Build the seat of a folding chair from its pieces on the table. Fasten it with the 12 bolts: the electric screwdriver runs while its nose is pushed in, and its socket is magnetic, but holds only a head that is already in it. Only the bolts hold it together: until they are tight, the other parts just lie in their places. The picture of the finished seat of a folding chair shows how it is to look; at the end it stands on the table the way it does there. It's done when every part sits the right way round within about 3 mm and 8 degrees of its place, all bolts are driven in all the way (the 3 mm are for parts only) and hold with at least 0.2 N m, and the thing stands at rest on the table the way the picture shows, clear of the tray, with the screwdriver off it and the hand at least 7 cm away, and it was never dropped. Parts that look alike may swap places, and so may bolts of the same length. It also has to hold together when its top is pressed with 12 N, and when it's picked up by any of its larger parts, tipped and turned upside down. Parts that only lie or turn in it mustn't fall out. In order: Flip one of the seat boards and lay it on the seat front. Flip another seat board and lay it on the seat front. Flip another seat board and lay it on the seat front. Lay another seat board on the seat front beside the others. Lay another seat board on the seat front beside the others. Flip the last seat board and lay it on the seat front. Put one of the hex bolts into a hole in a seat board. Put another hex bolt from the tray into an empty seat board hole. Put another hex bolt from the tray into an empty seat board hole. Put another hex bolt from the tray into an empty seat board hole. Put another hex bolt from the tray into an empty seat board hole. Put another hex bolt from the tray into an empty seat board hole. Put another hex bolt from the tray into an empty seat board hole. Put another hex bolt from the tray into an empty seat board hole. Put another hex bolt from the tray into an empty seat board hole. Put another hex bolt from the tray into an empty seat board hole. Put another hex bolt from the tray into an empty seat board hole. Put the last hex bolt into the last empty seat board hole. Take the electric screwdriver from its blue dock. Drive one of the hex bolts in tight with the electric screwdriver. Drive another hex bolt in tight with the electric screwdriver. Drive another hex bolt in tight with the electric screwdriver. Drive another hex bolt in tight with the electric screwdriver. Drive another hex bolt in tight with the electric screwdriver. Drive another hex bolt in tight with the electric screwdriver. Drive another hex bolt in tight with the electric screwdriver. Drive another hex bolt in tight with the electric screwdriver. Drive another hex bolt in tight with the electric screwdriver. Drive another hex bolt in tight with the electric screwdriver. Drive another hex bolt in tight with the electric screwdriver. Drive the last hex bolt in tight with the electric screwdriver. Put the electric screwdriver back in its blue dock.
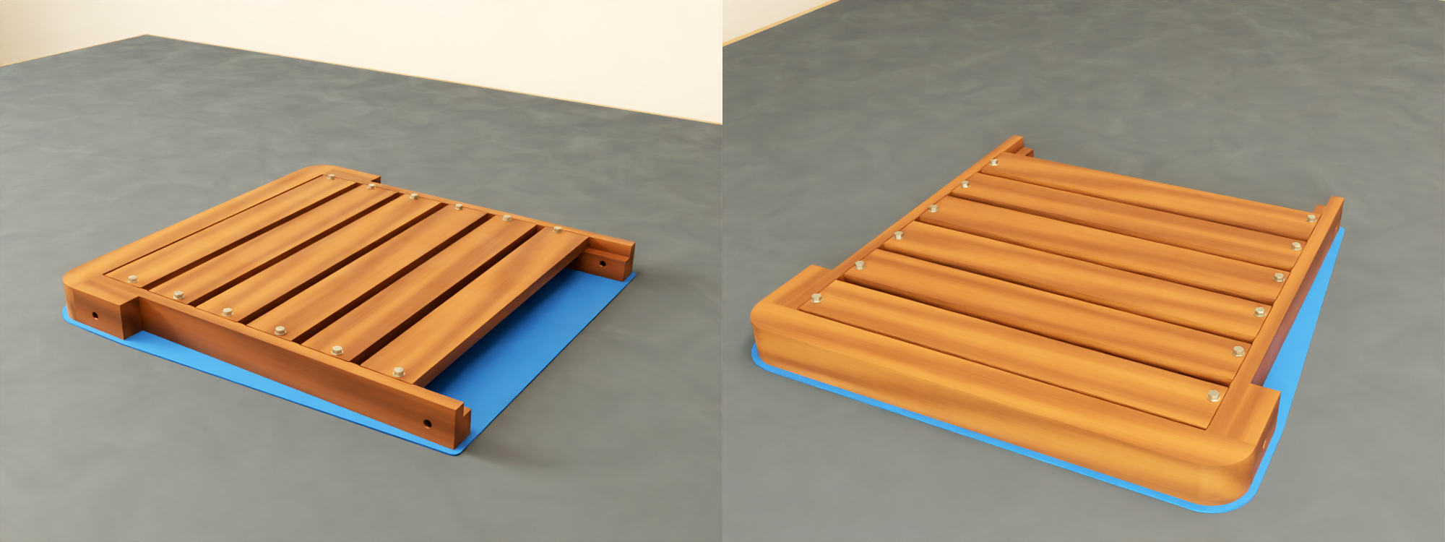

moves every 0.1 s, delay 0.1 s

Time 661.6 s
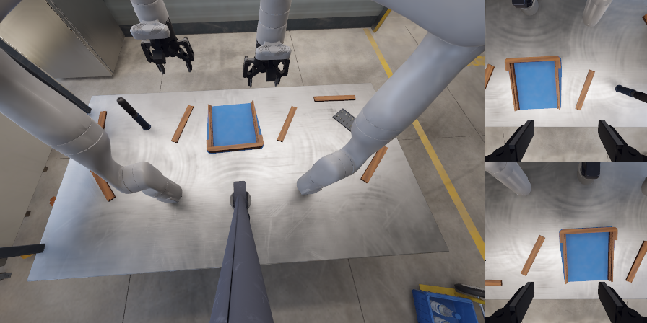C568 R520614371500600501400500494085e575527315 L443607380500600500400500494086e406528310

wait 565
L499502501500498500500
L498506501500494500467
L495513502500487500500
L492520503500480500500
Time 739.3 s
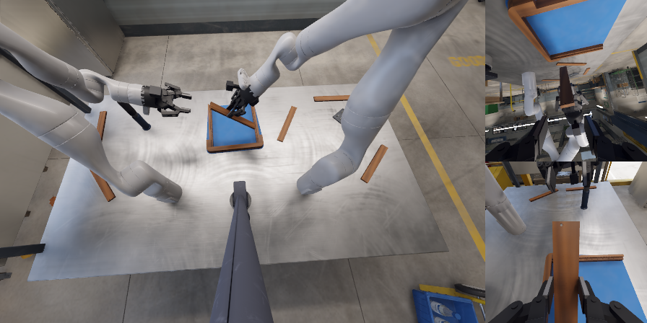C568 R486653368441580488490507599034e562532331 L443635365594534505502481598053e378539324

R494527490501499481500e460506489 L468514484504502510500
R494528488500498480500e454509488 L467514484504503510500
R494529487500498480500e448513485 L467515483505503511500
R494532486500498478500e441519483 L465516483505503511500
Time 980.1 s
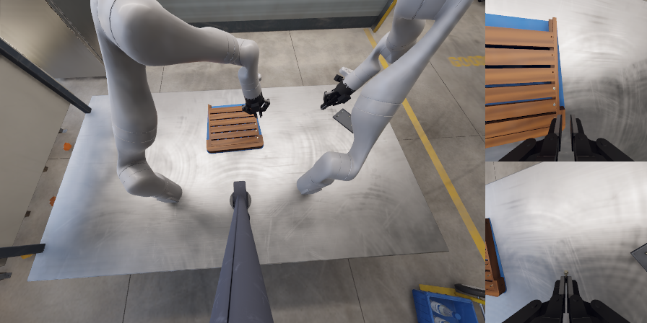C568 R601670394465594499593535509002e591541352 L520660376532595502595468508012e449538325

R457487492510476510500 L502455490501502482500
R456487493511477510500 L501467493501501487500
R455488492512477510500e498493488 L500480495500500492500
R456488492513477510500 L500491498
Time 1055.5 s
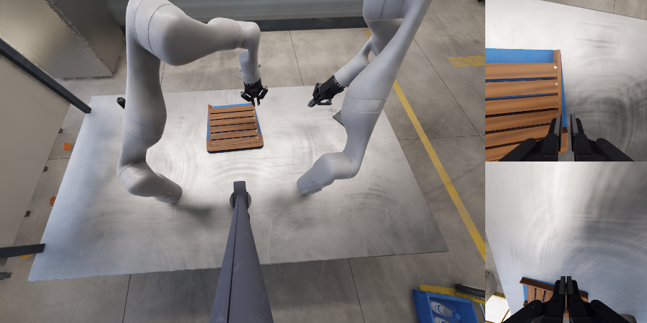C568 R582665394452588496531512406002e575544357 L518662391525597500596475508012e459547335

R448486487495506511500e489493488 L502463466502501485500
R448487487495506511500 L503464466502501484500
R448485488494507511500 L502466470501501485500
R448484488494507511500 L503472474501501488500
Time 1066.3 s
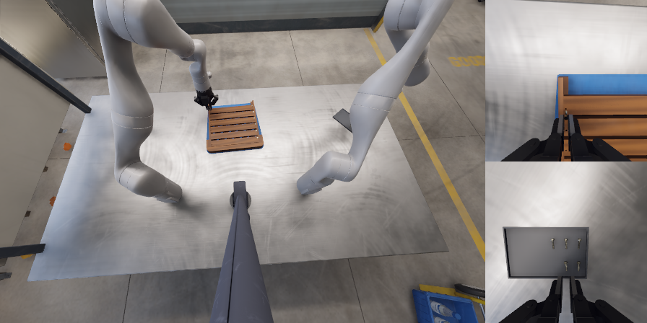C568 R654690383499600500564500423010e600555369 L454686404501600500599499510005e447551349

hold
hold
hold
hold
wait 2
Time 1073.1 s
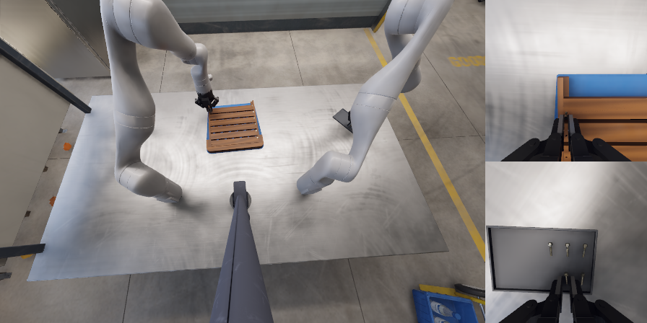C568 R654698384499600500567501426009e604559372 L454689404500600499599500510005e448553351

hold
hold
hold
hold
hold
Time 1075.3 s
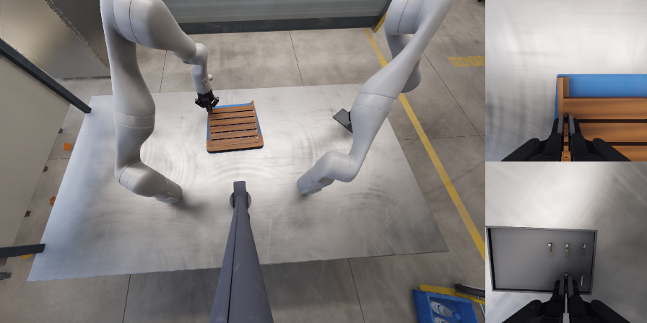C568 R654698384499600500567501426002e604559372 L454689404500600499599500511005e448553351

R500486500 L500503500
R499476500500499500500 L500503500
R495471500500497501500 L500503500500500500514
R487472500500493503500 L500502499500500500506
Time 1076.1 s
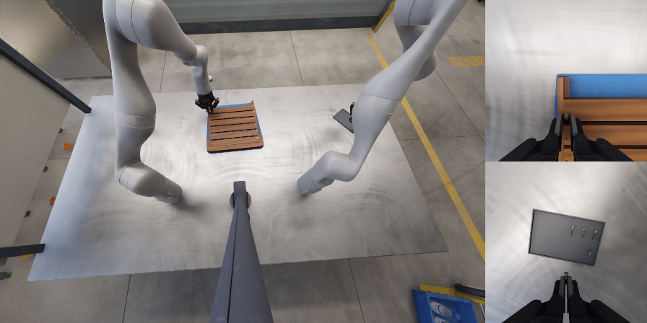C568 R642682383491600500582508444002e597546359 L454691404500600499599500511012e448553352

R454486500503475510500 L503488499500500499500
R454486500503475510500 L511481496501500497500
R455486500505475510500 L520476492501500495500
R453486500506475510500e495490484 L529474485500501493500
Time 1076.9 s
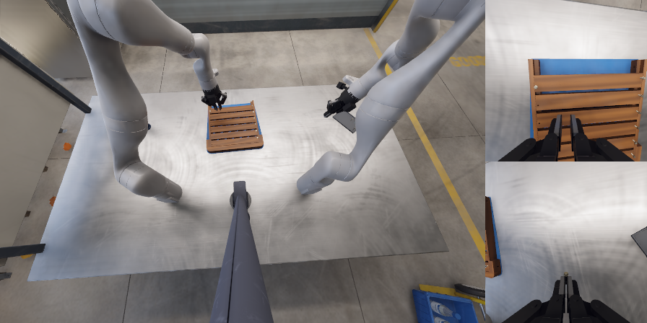C568 R602670383465594499592535517002e593537345 L472674395515599501598485509012e443542337

R455488498509476510500 L541473481500501490500
R454487499511477510500 L541473481500501490500
R453486500512478510500 L541473480501501489500
R453486499513478510500 L541473480501501489500
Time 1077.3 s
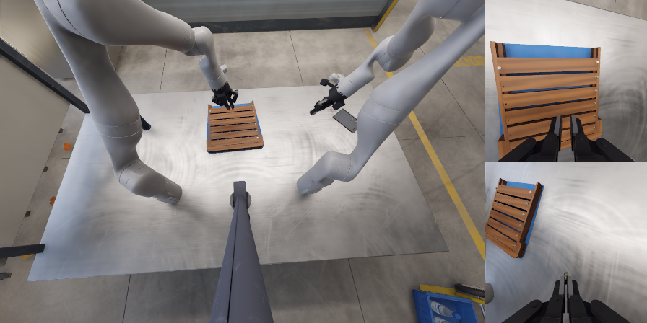C568 R583665382453588498575541553002e592535340 L490662387530596501595470508012e439537329

R454487499513478511500 L541473481501501490500
R454487499513479511500 L542472481500501490500
R455487498514480511500e497499498 L541472481500501490500
R455487498515480510500 L538473482501500490500
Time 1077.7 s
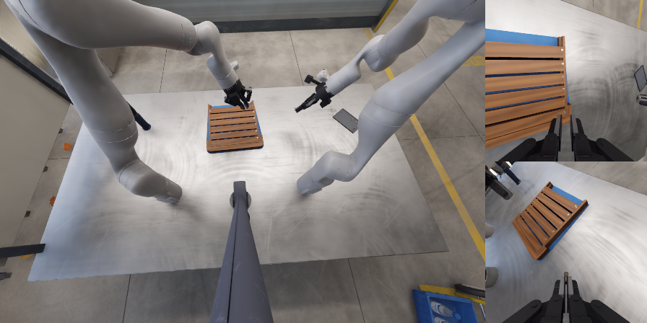C568 R563659381441581497547537580002e592534337 L507651378543590502590457506012e437534322

R455488498516481510500 L533478484501500491500
R455487499517481510500 L524484488500501493500
R457486501517482511500 L514491494500501496500
R458487501517483510500 L506495498
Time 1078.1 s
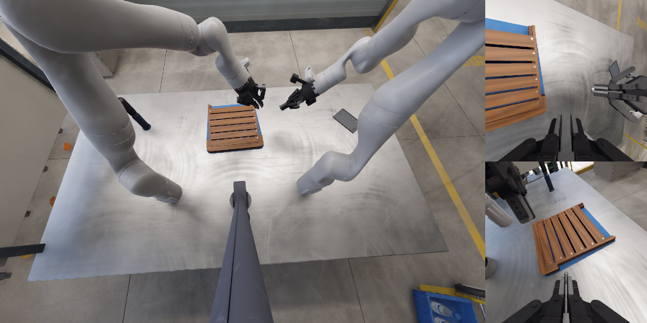C568 R544654381432573497516520597002e591533337 L520642372553585502585447505012e436532319

R463490501515485509500
R473492501510489507500 L500500500
R484495502506494504500
R493498501503498502500
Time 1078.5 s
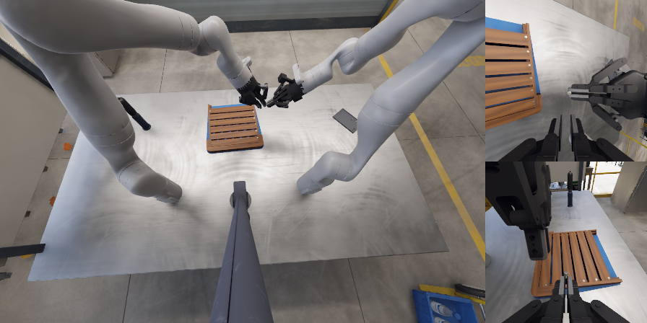C568 R531650381425566495496503600002e591534338 L521641372553585502584447505012e436532319

hold
hold
hold
hold
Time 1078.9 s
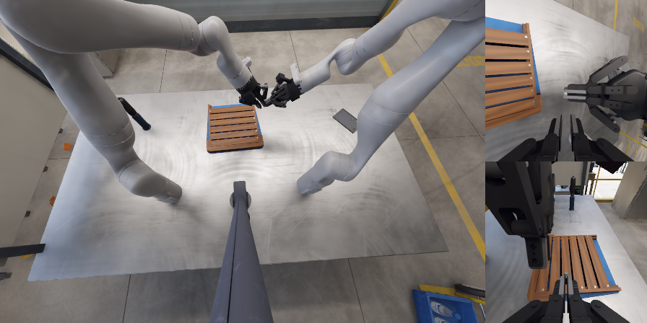C568 R529649381424565496495500600002e591534339 L521642372553585502584447505012e436532319

hold
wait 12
L501502507
L501504514
L502508518
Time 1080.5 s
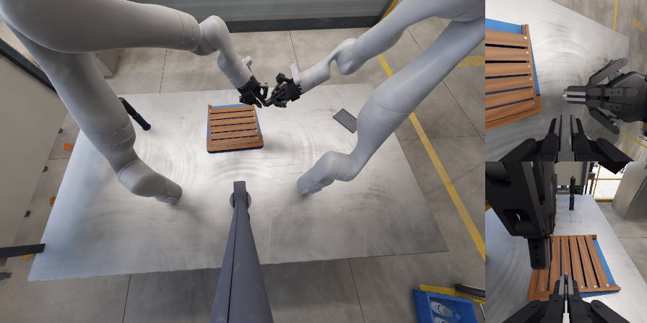C568 R529650381424565496495500600002e591534339 L521642374553584502584446505012e436533319

L504509516
L504508510
L503506504
L502503501
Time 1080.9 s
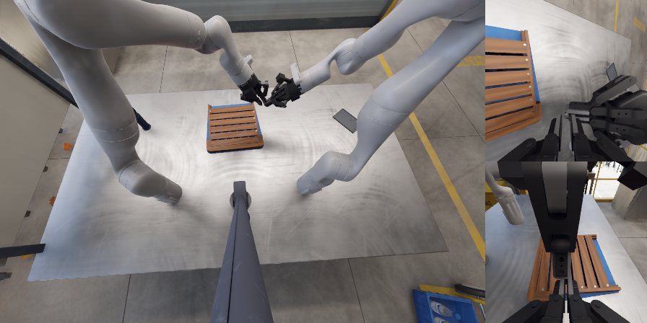C568 R529649381424565496495500600002e591534339 L522645379553584502584446505012e439535326

hold
hold
L500499500500500500497
hold
hold
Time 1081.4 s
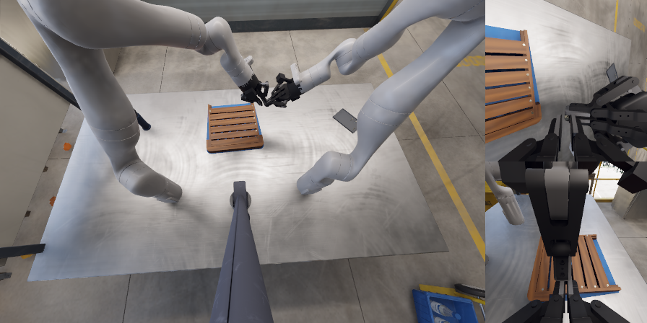C568 R529650381424565496495500600002e591534339 L522646379553585502584447505012e439536326

L500500500
L500500500500500500492
hold
hold
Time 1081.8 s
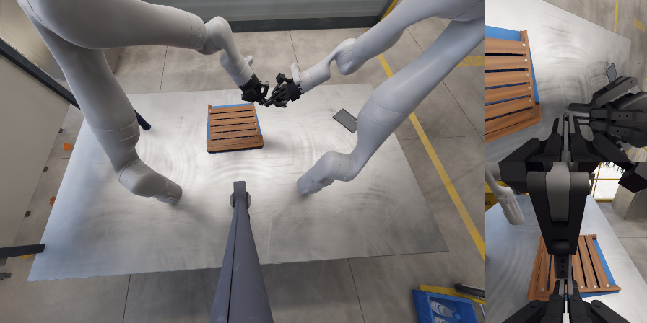C568 R529650381424565496495500600002e591534339 L522646380553585502584447505005e439536326

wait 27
R500500500500500500514
R500500500500500500504
hold
hold
R503499501
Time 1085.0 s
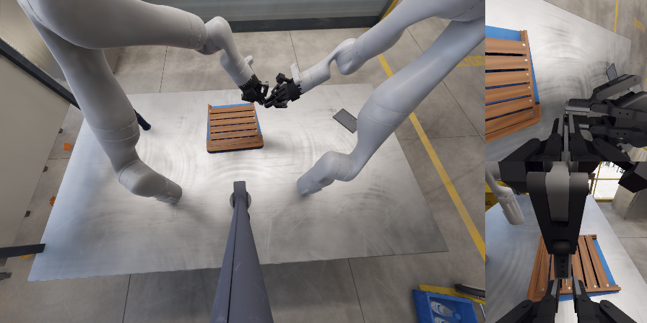C568 R529650381424565496495500600010e591534339 L522646379553585502584447505005e439536326

R510497501499500500500
R520495502498502499500 L498502500
R532496503494506497500 L492505502500499502500
R540501504489511494500 L482509504500499504500
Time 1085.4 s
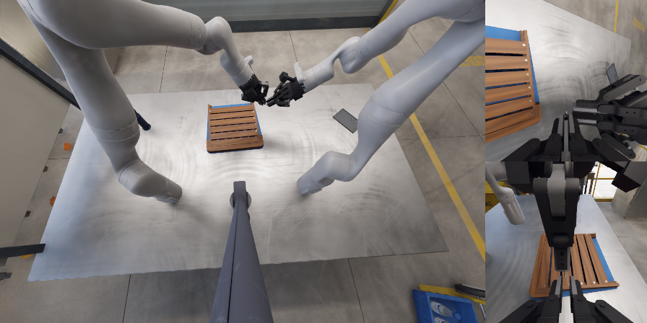C568 R535648382425566496497502600010e592534337 L522646379553585502585447505005e439536326

R545510505485516492500 L469515507500500507500
R545516504483518490500 L459520509499499510500
R546518505482519490500 L454523509498499511500e504502503
R544516505482520490500 L453523508499499511500
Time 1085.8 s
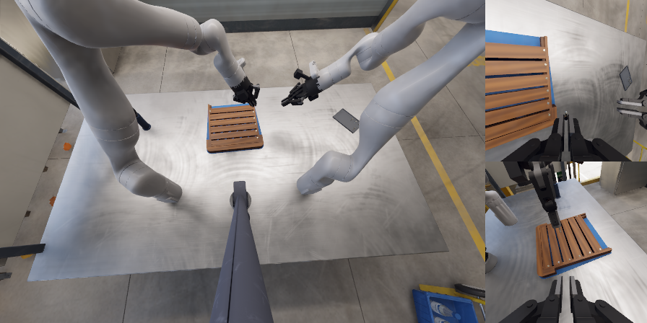C568 R552651383431572498518520596010e594534336 L510652382545589502589455506005e439536327

R545516505482521489500 L452524510499499512500
R545515505484521489500 L452525510499499512500
R546516504485522490500 L452525510499499512500
R546517504486523490500 L454523510499499512500
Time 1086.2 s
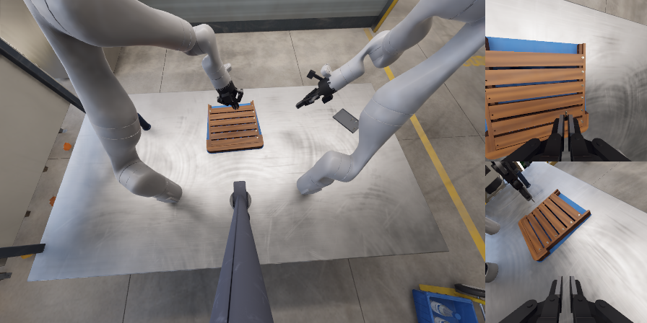C568 R573659386443582498553539575010e595536340 L487664387528596501596472508005e440538330

R546517504486523489500 L454523511499499512500
R545516504487522489500e497506514 L454524510499499512500
R544515503488522490500 L455525510499499512500
R544515504489523490500 L458524510500499511500
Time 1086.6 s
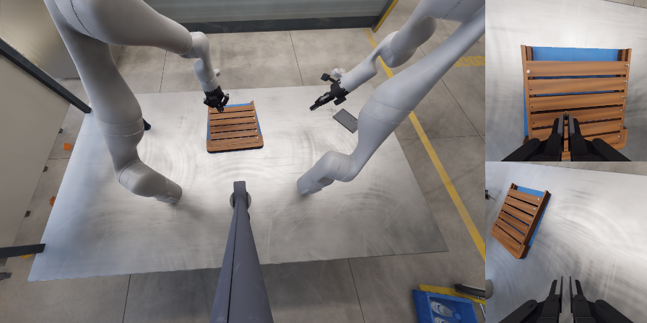C568 R593666387455589498580542544010e595538346 L468673391512599500599489510005e443542337

R545515505490524490500 L466525507500500509500
R545516505491525490500 L478523504500500506500
R545515505492525490500 L490518502
R544515505493525490500 L497511501
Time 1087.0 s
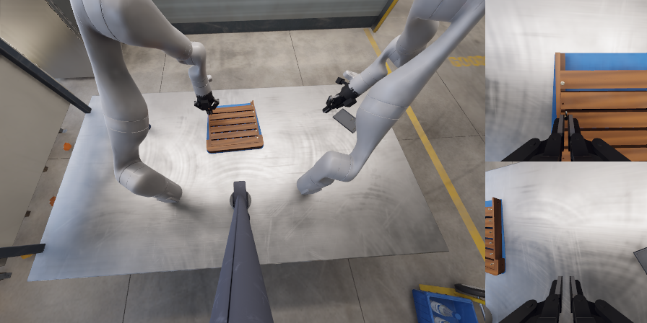C568 R612672389467594499594533506010e597542353 L455684394501600499599500511005e446546343

R546516504493526489500
R546516503494526490500e499514521
R546515504496526490500
R546515505497526490500
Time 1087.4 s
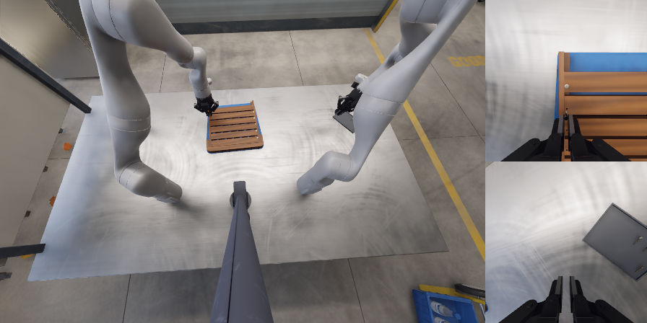C568 R629678391478598500593521471010e597547359 L455686394500600499599500511005e446547343

R546515505497527490500
R545516505497526490500
R539516505498523491500
R531516504499518493500
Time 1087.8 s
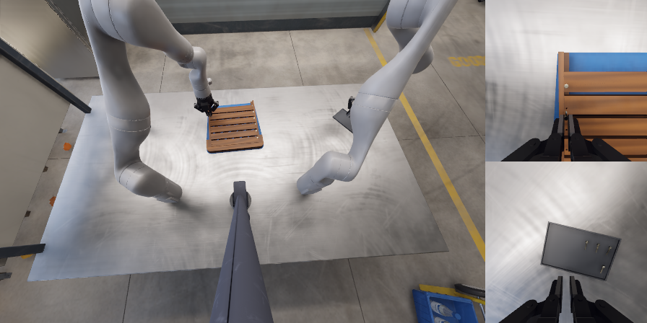C568 R651685393494600501574505433010e600556370 L455685394500600499599500511005e446546343

R519513502500510496500
R509509501500504498500
R502504500500501499500
hold
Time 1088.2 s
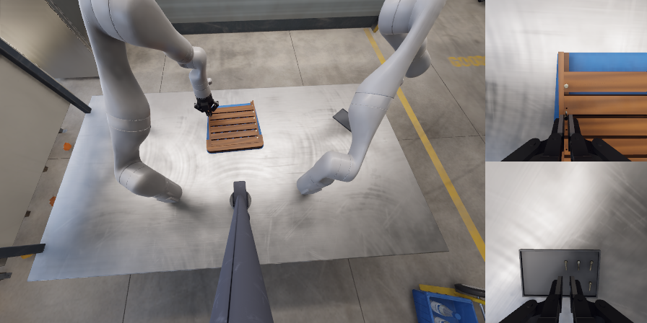C568 R658690394499600500564501423010e601560374 L455685394500600499599500511005e446546343

hold
hold
hold
hold
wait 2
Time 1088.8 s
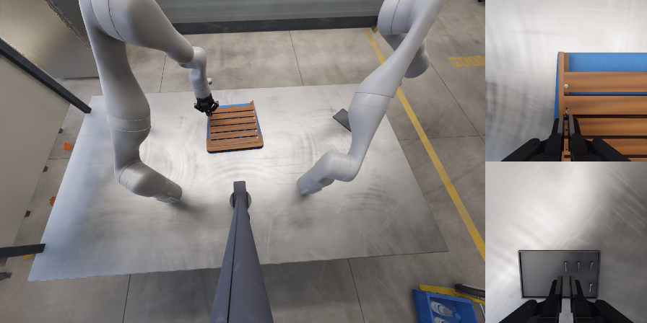C568 R658690394499600500564501423010e601560374 L455685394500600499599500511005e446546343

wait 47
R500502500 L500502500
R501506500500499500500 L500504501
R501511500500497500500 L500507500
R501514501500496500500 L501507500
R500514501499497500500e503510508 L501506500
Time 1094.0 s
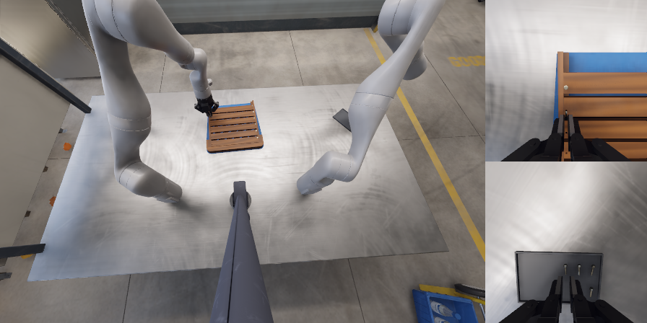C568 R658693394499600500566501425010e602561374 L455687394500600499599500511005e447547344

R500513500500498500500 L501504500
R500509501 L500503500
R500506499
L500500500
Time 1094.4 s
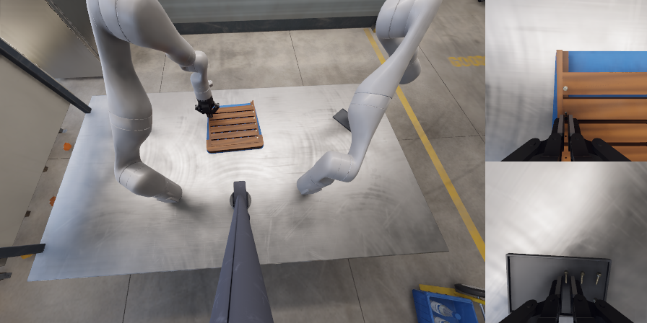C568 R658698394499600500568501427010e604564377 L455689394500600499599500511005e447548346

R500502500
R500502500500500500495
R500502500500500500495
R500502500500500500495
hold
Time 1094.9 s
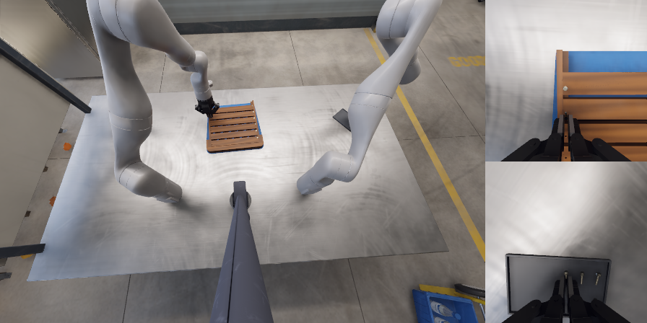C568 R658698394499600500568501427002e604564377 L455689394500600499599500511005e447548345

hold
hold
hold
hold
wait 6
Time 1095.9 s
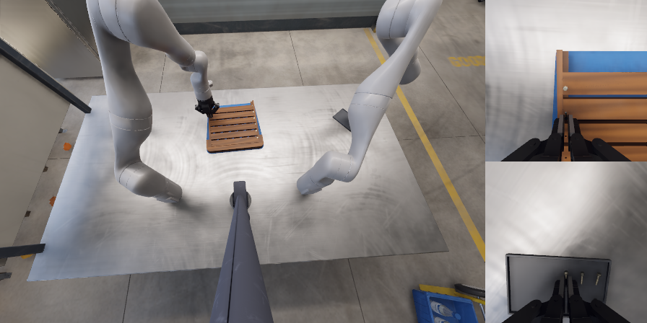C568 R658698394499600500568501427002e604564377 L455689394500600499599500511005e447548345

hold
hold
hold
hold
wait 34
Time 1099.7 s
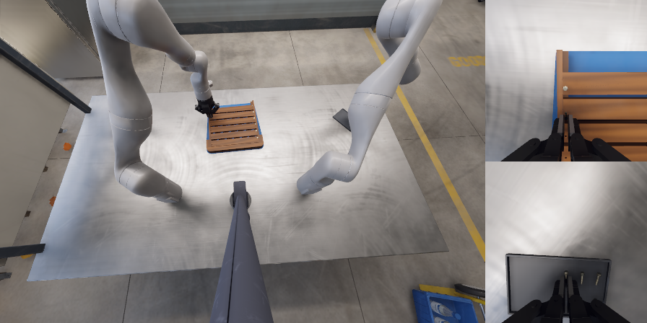C568 R658698394499600500568501427002e604564377 L455689394500600499599500511005e447548345

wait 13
R499498500 L500501500
R500492500 L500502500
R500481500 L500503500
R499471500500499500500 L500503500500500500514
